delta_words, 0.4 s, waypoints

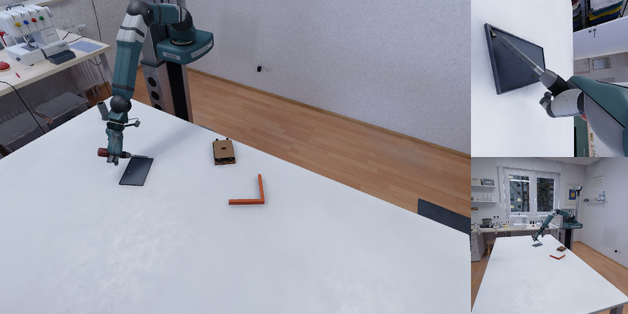R -491 741 692, -51 84 -17, 34 2 -94, 0, tips 35 65 102, 20 40 64, 5 40 64. Base. Camera 780, 1 71 70, 100 -2 0

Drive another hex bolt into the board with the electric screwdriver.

R right 1 up 1 tipaway 0t500501500i502509494m501506496 B500500500
